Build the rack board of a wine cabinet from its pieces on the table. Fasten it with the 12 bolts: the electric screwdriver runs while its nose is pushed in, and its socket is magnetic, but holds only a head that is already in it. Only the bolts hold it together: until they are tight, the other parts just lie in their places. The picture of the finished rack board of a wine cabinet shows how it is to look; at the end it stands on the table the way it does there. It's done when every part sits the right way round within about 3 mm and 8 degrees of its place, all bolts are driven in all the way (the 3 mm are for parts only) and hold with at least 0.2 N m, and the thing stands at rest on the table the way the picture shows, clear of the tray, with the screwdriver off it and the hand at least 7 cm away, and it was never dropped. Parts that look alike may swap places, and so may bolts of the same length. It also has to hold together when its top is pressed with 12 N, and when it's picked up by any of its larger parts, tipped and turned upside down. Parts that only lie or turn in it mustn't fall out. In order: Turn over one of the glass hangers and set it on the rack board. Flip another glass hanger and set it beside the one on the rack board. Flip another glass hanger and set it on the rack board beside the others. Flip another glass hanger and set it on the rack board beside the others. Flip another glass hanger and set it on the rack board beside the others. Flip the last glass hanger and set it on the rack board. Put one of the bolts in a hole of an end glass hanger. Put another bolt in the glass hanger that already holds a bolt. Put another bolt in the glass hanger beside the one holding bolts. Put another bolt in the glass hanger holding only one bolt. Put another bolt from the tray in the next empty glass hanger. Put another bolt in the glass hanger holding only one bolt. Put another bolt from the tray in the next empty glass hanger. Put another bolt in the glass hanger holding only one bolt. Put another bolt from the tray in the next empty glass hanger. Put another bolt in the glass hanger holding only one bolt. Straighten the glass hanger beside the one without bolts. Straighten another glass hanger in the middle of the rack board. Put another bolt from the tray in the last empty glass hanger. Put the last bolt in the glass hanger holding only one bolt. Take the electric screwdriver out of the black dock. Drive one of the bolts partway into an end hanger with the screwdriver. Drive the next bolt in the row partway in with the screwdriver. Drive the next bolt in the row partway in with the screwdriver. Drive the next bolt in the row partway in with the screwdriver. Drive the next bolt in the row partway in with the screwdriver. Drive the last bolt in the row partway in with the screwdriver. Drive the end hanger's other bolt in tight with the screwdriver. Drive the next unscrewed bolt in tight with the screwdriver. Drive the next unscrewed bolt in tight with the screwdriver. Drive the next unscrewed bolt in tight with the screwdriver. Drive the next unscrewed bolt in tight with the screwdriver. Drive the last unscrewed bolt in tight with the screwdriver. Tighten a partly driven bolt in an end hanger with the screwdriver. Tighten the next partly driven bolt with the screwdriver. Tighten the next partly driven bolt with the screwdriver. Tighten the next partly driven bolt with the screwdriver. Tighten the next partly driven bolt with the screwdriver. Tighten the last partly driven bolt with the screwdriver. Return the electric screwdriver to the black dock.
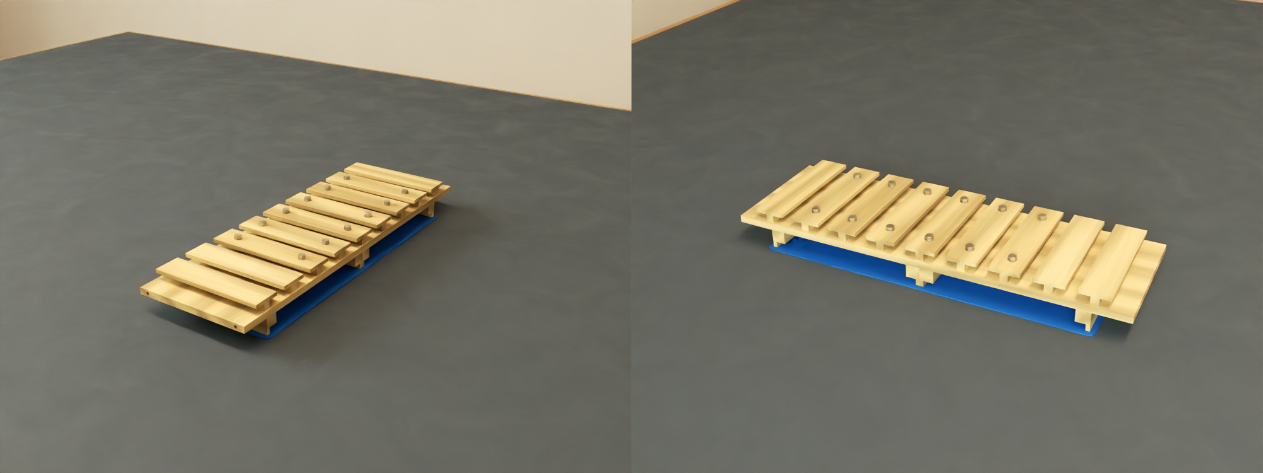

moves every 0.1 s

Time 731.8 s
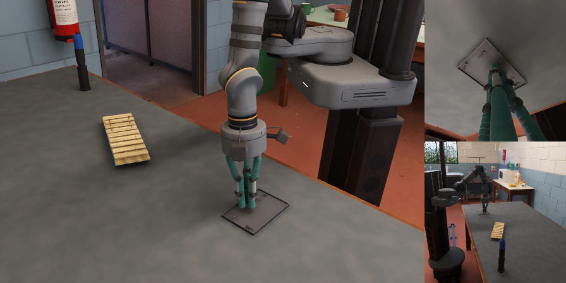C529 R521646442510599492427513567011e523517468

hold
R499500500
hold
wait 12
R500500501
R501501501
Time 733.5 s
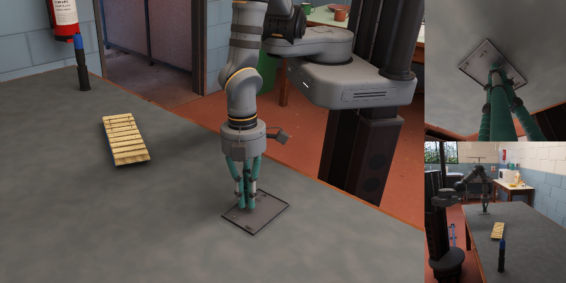C529 R521646442509599492427513567011e523517468

R501501501
hold
hold
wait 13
R500503500
R500507500
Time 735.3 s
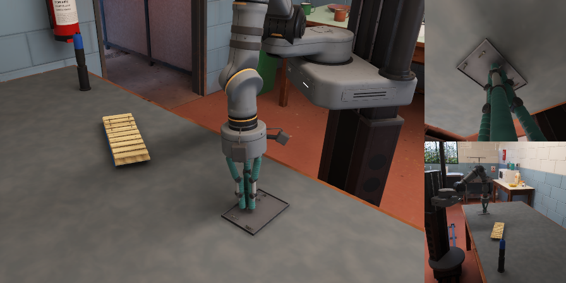C529 R521647442510599492427513567011e523518468

R499508500
hold
R500501500
hold
hold
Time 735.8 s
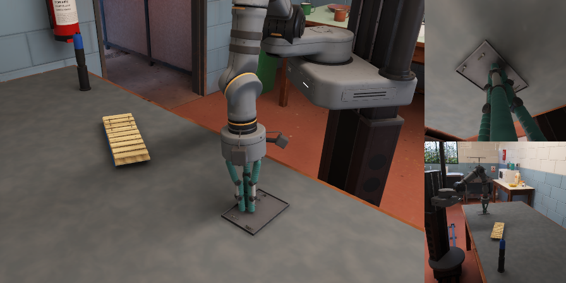C529 R521648442509599492427513567011e522520467

hold
hold
R500500500500500500490
hold
hold
hold
